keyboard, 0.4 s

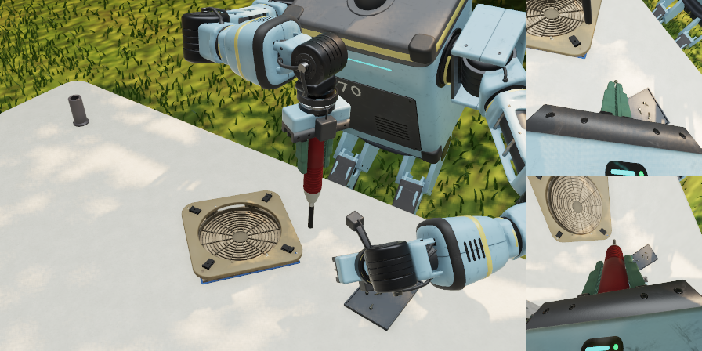R 80 577 793, -1 100 1, 91 1 41, 36. L 155 773 723, -16 70 70, 97 0 22, 2. Base. Camera 837, -1 61 80, 100 2 0

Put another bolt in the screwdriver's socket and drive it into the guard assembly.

R> d8 f1 w1 x10 L> a43 r7 w36 i26 j6 x2
